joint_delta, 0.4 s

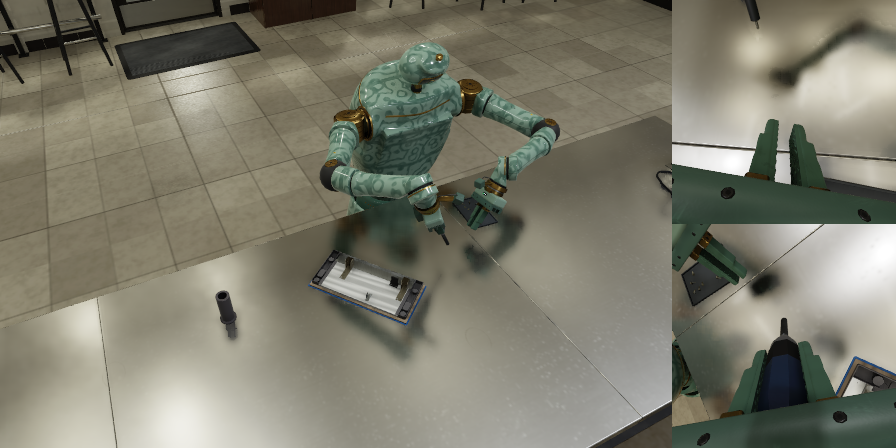R joints 114 38 -77 73 153 -116 7, 620 -183 188, -10 45 -89, 93 -27 -24, 30. L joints 101 32 -84 103 -112 67 -49, 566 0 69, 15 -57 -81, -96 11 -25, 13. Torso joints 147. Base. Camera 1472 -873 1192, -67 29 -68, 41 91 -2

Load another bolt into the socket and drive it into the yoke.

R559546442460487412551470 L587489416522513563163498 B500500500
